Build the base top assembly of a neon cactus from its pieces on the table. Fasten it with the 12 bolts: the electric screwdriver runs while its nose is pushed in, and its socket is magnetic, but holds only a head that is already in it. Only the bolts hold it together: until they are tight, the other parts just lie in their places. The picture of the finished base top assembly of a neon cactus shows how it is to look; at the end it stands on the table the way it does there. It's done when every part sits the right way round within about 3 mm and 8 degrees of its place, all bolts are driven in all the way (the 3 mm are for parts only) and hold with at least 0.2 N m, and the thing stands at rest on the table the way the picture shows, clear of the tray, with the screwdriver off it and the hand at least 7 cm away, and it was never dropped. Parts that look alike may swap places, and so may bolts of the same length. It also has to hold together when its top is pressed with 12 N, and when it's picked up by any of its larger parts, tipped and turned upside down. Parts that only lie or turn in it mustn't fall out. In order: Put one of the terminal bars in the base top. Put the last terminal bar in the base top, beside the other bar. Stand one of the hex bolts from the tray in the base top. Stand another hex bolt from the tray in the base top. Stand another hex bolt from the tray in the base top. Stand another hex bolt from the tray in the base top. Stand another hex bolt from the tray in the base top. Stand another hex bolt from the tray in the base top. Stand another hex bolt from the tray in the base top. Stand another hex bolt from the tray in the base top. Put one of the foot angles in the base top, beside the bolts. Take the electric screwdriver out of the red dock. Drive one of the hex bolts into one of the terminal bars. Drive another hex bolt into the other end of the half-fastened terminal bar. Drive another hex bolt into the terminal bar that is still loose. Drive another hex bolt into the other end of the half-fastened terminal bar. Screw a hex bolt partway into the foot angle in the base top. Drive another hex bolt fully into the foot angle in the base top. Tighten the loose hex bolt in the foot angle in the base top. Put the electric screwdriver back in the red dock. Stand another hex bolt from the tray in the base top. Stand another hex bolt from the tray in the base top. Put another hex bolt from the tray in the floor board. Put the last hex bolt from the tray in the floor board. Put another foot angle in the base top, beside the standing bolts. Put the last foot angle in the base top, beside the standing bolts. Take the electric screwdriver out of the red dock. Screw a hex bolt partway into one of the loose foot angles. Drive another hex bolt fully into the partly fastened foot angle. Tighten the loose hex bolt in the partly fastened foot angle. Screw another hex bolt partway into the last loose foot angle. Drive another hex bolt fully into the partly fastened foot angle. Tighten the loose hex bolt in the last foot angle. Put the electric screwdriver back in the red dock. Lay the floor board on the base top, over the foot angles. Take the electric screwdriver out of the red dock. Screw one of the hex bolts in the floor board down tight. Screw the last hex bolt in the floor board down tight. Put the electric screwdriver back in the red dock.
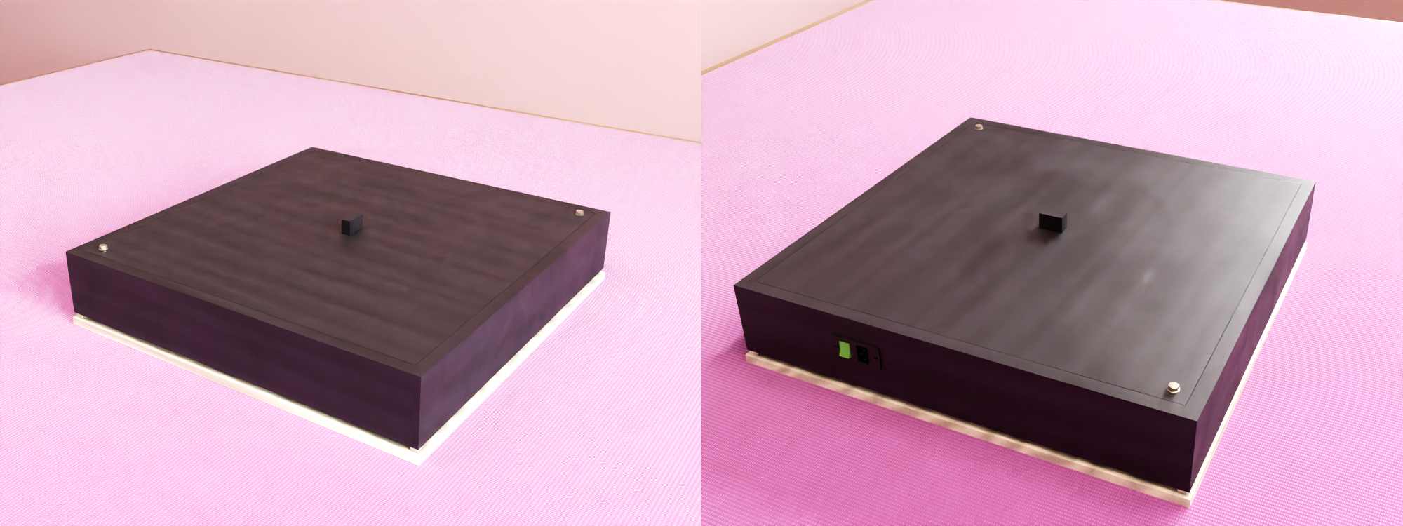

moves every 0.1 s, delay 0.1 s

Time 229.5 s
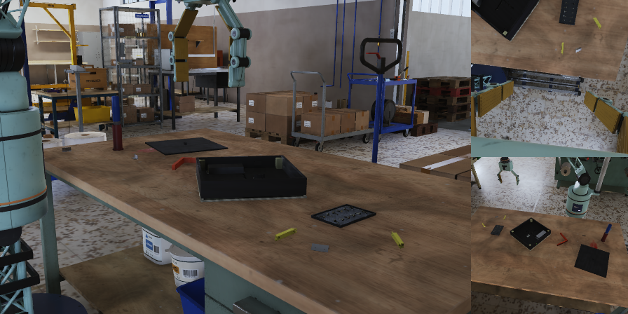C512 R484516488500600500564500423176e400374548

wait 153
R500501500
R500505500e500505500
R500512500e500512500
R500519500e500520500
R500524500e500524500
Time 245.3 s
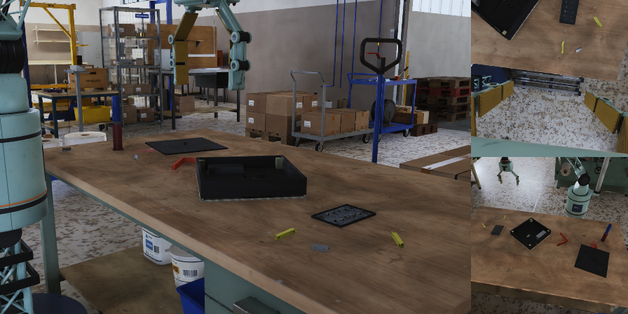C512 R484519488500600500564501423176e401378548

R500528500e499529500
R500531500e499532501
R500533500e498536501
R500534500e497540502
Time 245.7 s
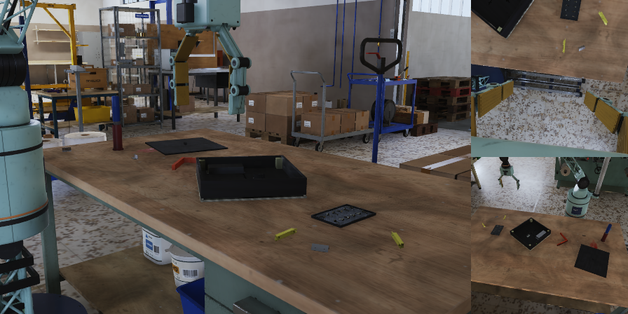C512 R484532488499600500564501423176e402390547

R500533500e495542504
R500531500e493544505
R500528500e492543506
R500524500e490541507
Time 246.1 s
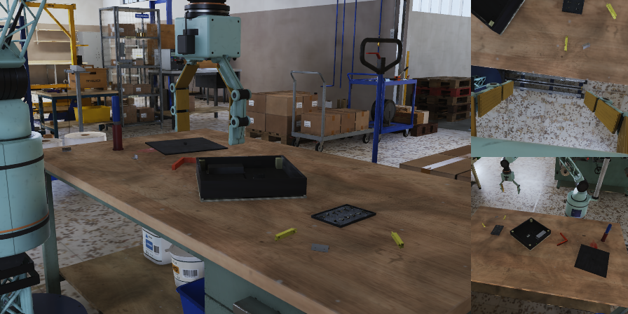C512 R484546488499600501564501423176e403401546

R500518500e490536507
R500511500e490529507
R500505500e491521507
Re493514505
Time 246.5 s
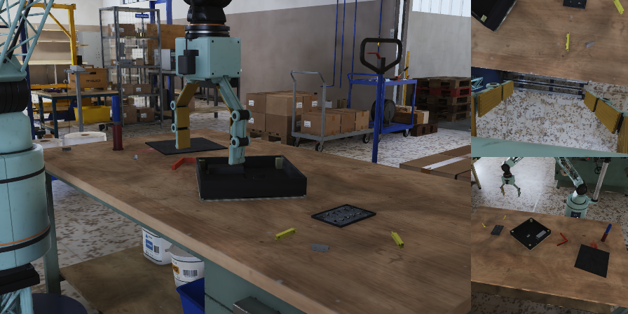C512 R484553488499600500564501423176e401409547

hold
hold
R500500500
hold
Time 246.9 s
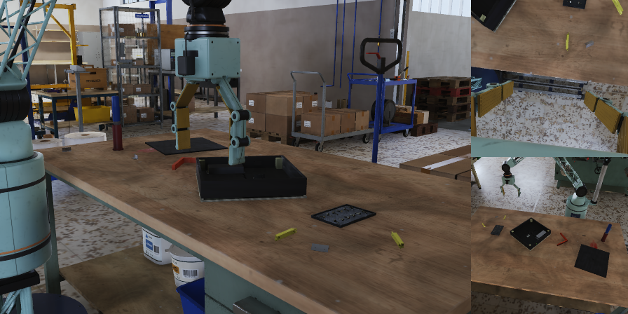C512 R484553488500600500564500423176e400411548

hold
R500500500500500500460
R501501501500501500460
R504503501500503500460
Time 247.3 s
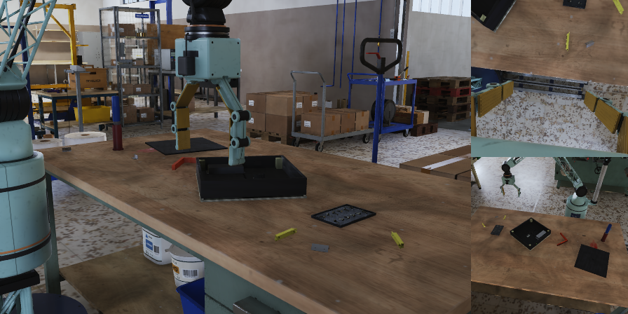C512 R485553488500600500563500423176e401411548

R509507501500508500500
R514510502500512500460
R518513504500514500460
R522515505500517500460
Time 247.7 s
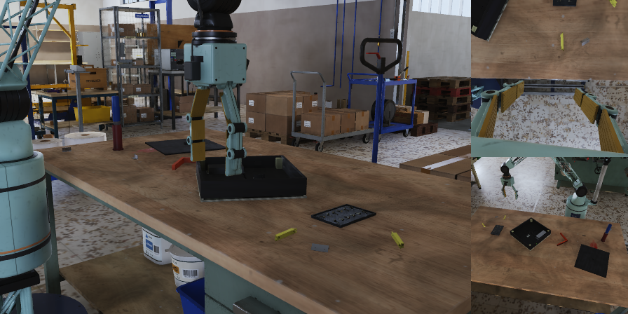C512 R490557489499600500550501413119e405415547

R523516505500518500468
R522515505500518499500
R522515505500518499500
R523515506499519499500
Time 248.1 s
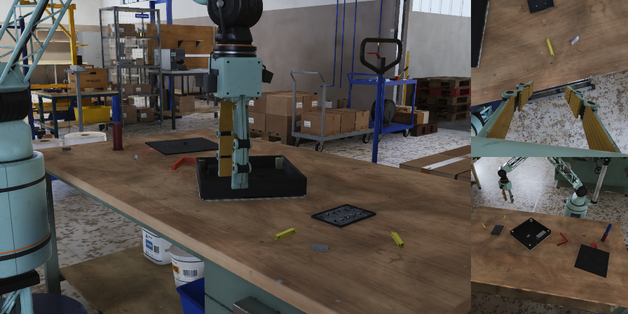C512 R500563491499600501524501403087e413422546

R524517507499519499500
R523516506500518499500
R522516505500518499500
R521516506500518498500
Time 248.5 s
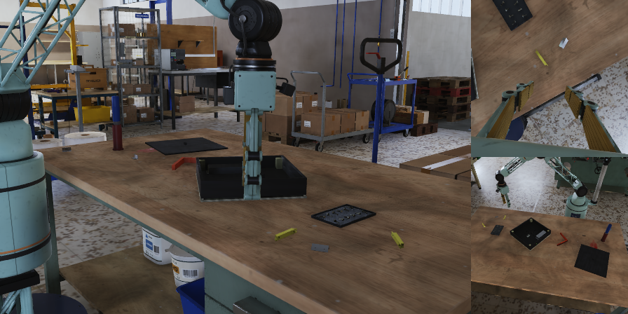C512 R510570493498600501495501400087e422430546

R521516507499518498500
R522516506499518499500
R523516506500518499500
R523514506500518499500
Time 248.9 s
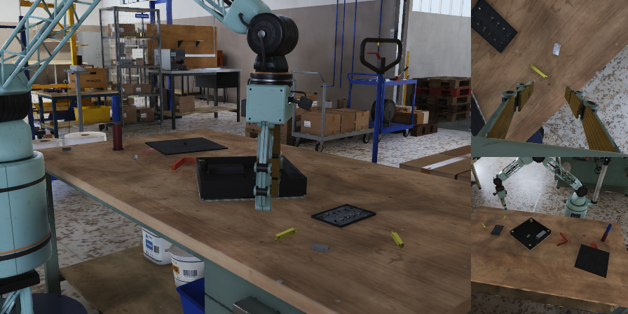C512 R519577496499600500468500405087e429437546

R522515506500519499500
R522515505500519499500
R520514504500517498500
R519513505500515498500
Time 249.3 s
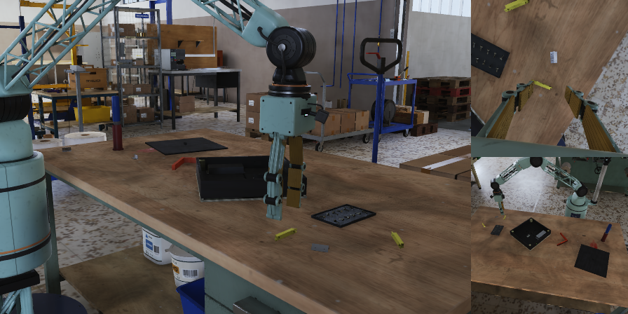C512 R529583498499600501443500418087e436446546

R515510504499511499500
R511507502499507499500
R505504501500505499500
R503501500
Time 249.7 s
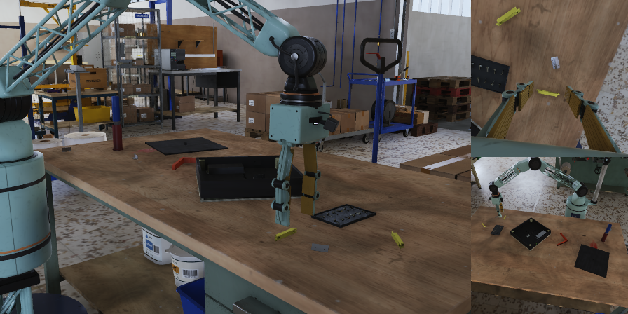C512 R533587500499600500432500427087e439450547

R502501500500502499500
R502501501
R501501501500501499500
hold
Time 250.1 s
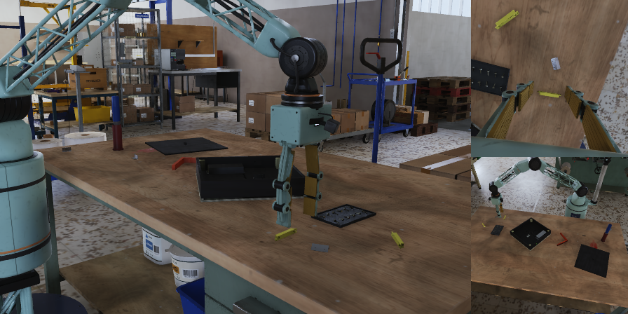C512 R534587500500600500431500428087e439450547

R500500499
hold
hold
hold
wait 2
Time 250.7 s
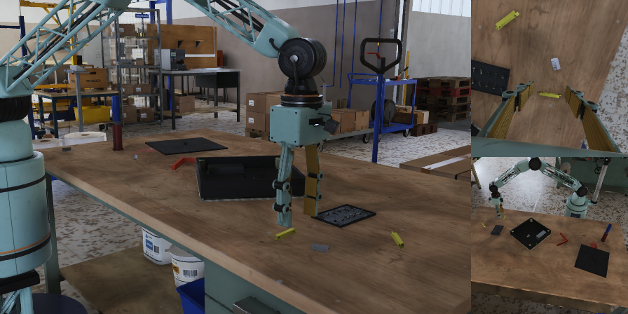C512 R534587500501600500430501428087e439450547

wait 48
R496503504
R490509508500501500500
R486512511500502500500
R485513512
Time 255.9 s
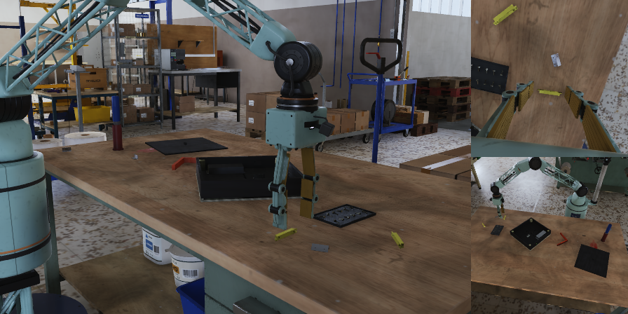C512 R531590503501600500429501429087e438448548

R487511511500501500500
R491508508500501501500
R495504504
hold
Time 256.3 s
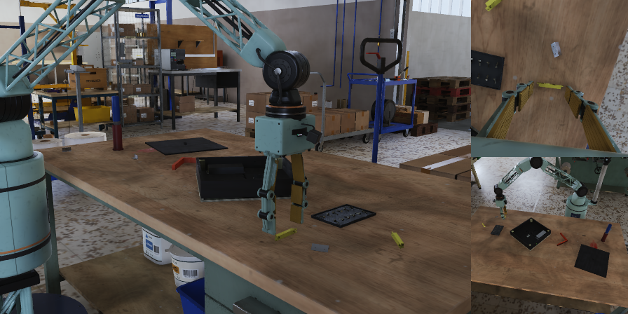C512 R526594506500600500429500430087e437445550

hold
hold
hold
hold
hold
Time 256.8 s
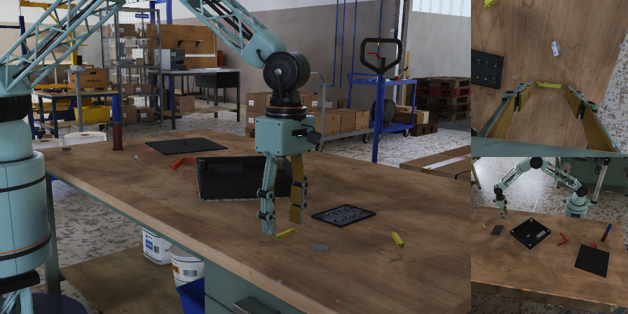C512 R526594506500600500429500430087e437446549

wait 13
R500502500
R500508500
R500512500
R500512500
R500507500
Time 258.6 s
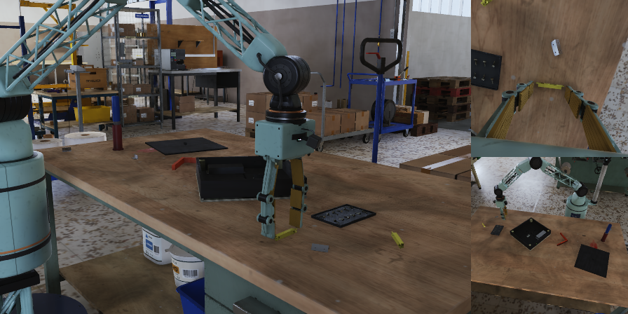C512 R526598506500600500429500430087e439448549

R500504500
hold
hold
hold
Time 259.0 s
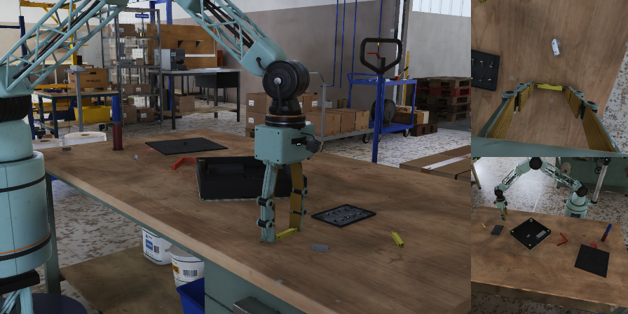C512 R526599506500600500429500430087e439448549

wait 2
R500501500500500500490
R500501500500500500490
R500501500500500500460
R500501500500500500460
R500502500500500500460
R500502500500500500490
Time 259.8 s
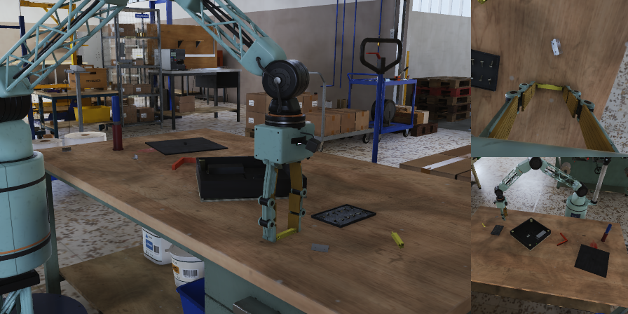C512 R526598506500600500429500430076e438448549

R500502500500500500490
R500502501500500500490
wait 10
R500501500
R500496500501503501500
R500491500503506502500
R500491500505510504500
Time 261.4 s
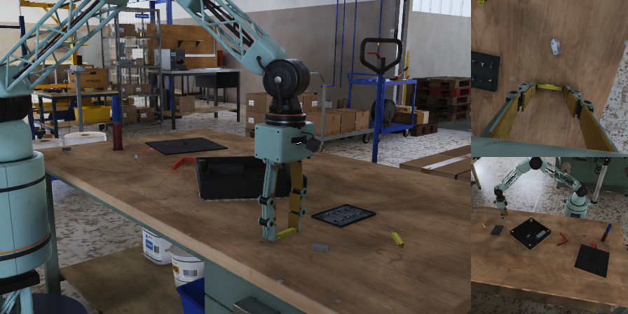C512 R526597506499600501426500433076e438448549

R499497499507514506500
R499501498508516506500
R499500498509516505500
R499500499509516504500
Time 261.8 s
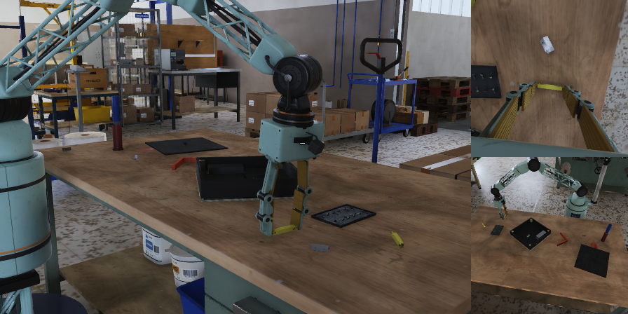C512 R526595506493599512412500452076e441455543

R500500499509515503500
R499500498509515503500
R499500498510516503500
R499500499510516502500
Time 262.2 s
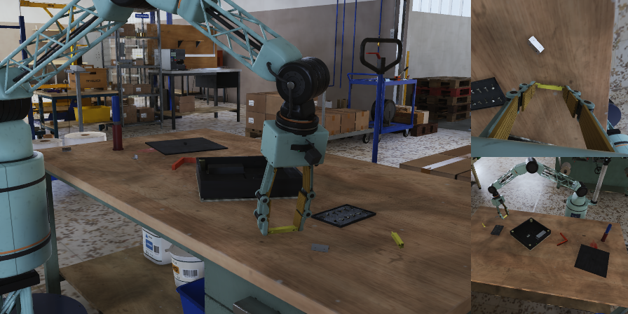C512 R526595505492596526404500473076e441461536

R499501498510516501500
R500501498510516500500
R500500498511516500500
R500500498510516499500
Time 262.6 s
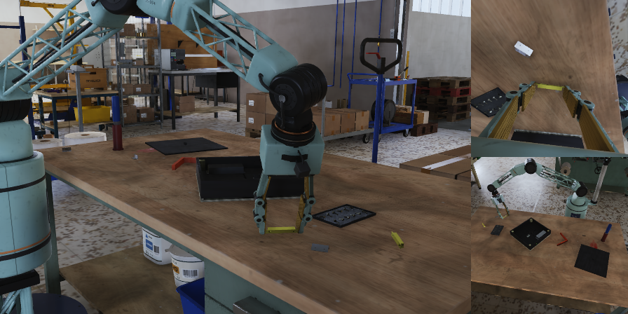C512 R525595505499592540400500497076e438465529

R500500499510516499500
R499500499510516498500
R499500499510516498500
R499499498510516497500
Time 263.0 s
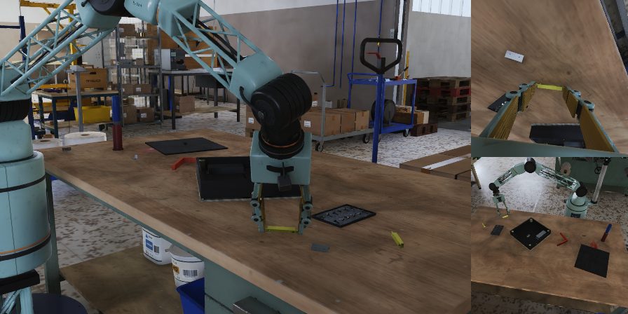C512 R525596504511585551402500521076e434465522

R499499499509516497500
R500499499509516496500
R500500499509516495500
R500499498508516495500
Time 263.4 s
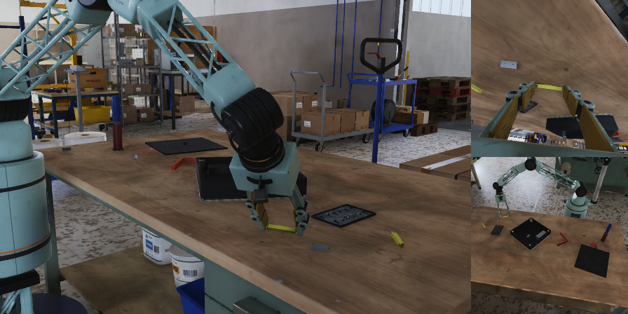C512 R525595504528577558410500543076e428462517

R500499497508516495500
R499499498508516495500
R499500498508516494500
R499499498507516493500
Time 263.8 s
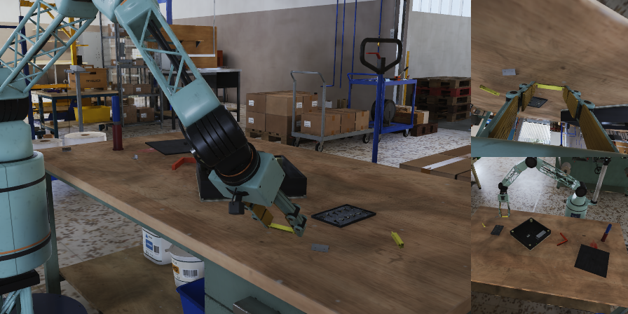C512 R525595503547567557423500564076e422458513

R500499499506516493500
R499499499506516494500
R499499498506515494500
R499499498505514494500
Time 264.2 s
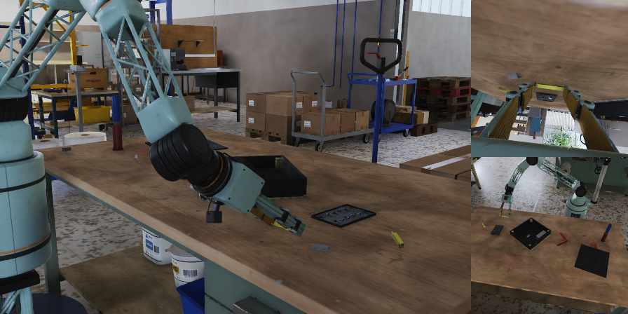C512 R525595503566557549440500580076e417454511

R500500499503512494500
R500504499502508496500
R499509499501504498500
R499510500501501499500
